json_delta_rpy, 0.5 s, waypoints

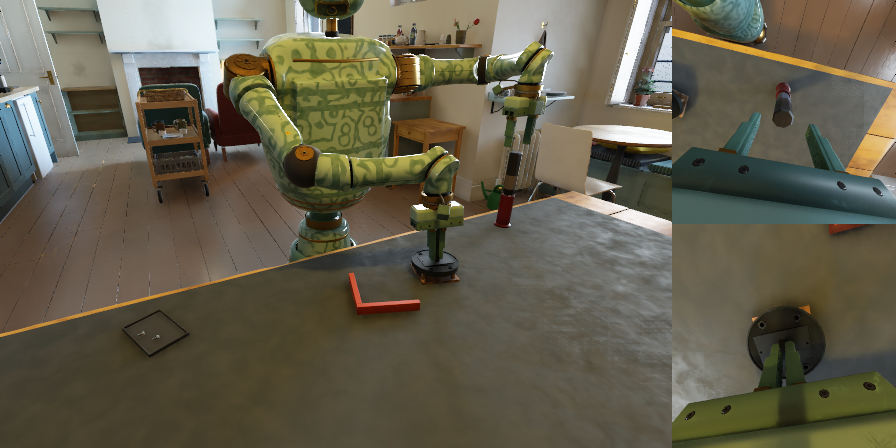R 480 67 813, 9 2 -100, -33 -94 -5, 7. L 361 441 1019, 0 0 -100, 2 100 0, 64. Base. Camera 1074 -507 1252, -81 42 -41, 46 89 -1

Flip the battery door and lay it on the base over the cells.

{"right": {"position": {"x": -2.0, "y": -0.3, "z": -1.2}, "rotation": {"roll": 1.4, "pitch": 3.5, "yaw": 0.1}, "grip": 0.00}, "base": {"forward": -0.1, "left": 0.0, "turn_left": 0.0}}
